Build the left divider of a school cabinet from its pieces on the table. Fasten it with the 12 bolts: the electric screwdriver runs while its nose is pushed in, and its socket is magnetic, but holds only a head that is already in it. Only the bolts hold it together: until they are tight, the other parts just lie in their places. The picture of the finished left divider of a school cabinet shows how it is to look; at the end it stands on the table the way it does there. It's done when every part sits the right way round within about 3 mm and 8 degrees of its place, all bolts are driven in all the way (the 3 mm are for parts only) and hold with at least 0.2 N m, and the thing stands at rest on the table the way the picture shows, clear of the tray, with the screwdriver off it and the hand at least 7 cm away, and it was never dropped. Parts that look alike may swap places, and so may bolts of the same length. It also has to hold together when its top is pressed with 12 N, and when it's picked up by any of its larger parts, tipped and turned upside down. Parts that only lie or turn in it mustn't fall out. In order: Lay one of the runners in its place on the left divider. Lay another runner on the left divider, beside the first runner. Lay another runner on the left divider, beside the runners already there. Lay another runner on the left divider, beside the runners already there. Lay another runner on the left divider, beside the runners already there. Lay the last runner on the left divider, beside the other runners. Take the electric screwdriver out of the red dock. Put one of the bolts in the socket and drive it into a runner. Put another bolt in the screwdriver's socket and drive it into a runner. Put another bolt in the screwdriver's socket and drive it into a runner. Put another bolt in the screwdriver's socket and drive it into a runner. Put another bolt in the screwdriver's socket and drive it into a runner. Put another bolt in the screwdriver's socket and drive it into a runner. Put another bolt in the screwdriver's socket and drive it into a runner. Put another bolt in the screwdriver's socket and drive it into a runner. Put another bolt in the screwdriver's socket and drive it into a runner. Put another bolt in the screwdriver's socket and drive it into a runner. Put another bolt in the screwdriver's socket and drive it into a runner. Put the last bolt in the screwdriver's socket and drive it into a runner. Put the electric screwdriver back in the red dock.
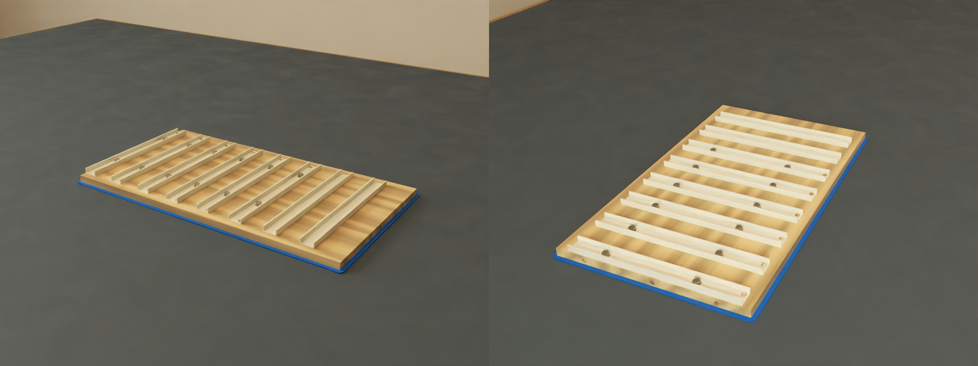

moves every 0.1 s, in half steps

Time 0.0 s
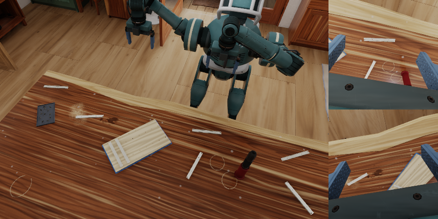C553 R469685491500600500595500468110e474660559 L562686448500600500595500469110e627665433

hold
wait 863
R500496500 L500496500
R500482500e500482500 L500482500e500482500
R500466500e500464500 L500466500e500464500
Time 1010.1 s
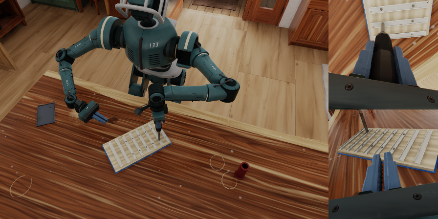C553 R423748419586518453452499412005e354724515 L490729402500600499479500598028e564683413

L501508502
L501512502
L501512502
L499512503
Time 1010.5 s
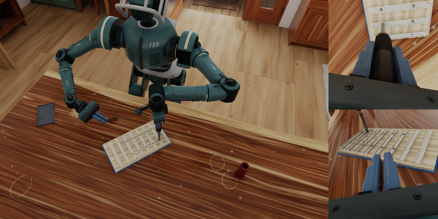C553 R423748419586518453452499412005e354724515 L490729402500600499479501598028e564684413

hold
hold
R496500502502500499504
R483502506509502500500
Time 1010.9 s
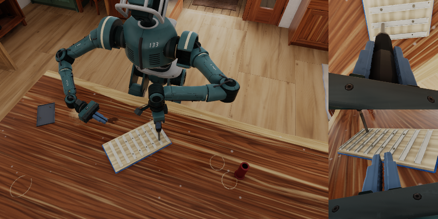C553 R423748419586518453452499412005e354724515 L490730402500600499479501598028e564684413

R465502511520504499500 L501510502
R448500518532506497500
R438502523547512496500 L502510499
R431504528565520496500 L500512500
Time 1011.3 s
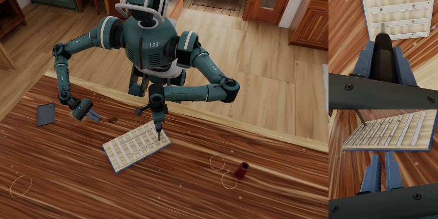C553 R414749422585526453449517416009e350716519 L490730402500600499479501598028e564684413

R431504531578526494500
R426504531585534495500 L501512502
R428506530590542496500 L503514501
R430508529589550497500
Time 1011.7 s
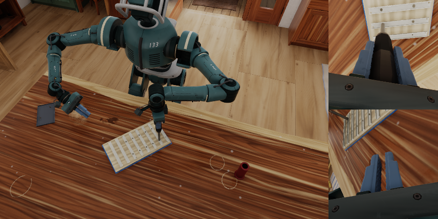C553 R396750429574553459433563461009e346703524 L490730402500600499479501598028e564684413

R431510528585556499500
R430512529581562501500
R430510529576566504500
R430508529573572506500
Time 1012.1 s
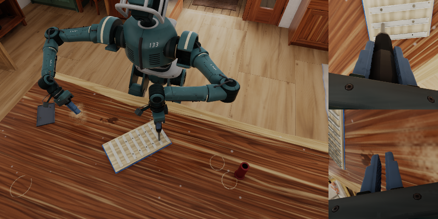C553 R380752436556577469431564534009e346697527 L490730402500600499479501598028e564684414

R430508529567576508503
R428510530563580513503
R426510531556584516496
R429512532549588517500
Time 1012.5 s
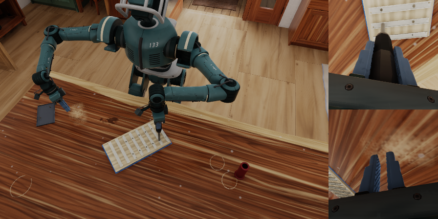C553 R366754442536591480460534585012e345695528 L490730402500600499479501598028e564684414

R431514533544588520500
R431514531536582522500
R431514531527572522500
R430516534519560519500
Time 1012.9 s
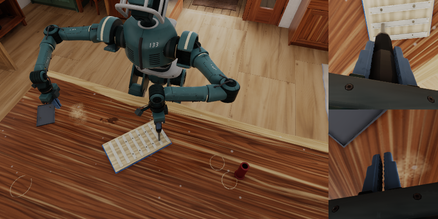C553 R349757450510599495524503597005e345694528 L490730402500600499479501598028e564684414

R433518532513546516500
R441522526508528512500
R455526518505516506500
R475528508
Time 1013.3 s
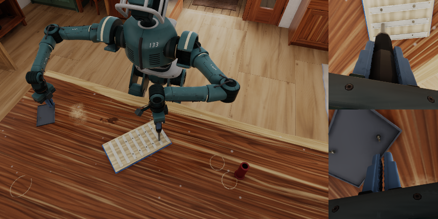C553 R336761456500600500547499588005e346694529 L490730402499600499479501598028e564684414

R490526503
R498516501
hold
hold
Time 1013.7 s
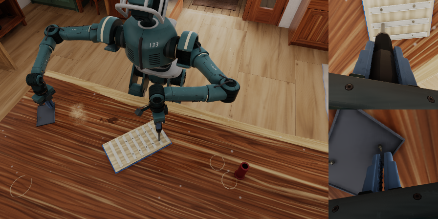C553 R335765457500600501548499588005e346695529 L490730402499600499479501598028e564684414

hold
hold
hold
hold
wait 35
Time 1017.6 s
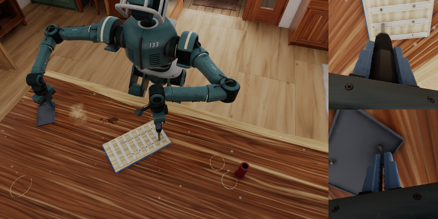C553 R335765457500600501548499588005e346695529 L490730402499600499479501598028e564684414

hold
hold
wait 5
R496500500500500500504 L501500502
R488502504 L500484504500500500500
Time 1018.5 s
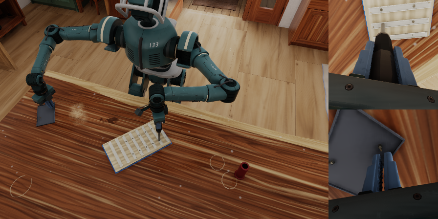C553 R335765457500600501548499588007e346695529 L490730402499600499479501598028e564684414

R486504507 L494464505500496500500e494478501
R487506509e500496504 L484440508500490500500
R490508507 L460436514500474500500e460464487
R495510503 L430452520500452500500
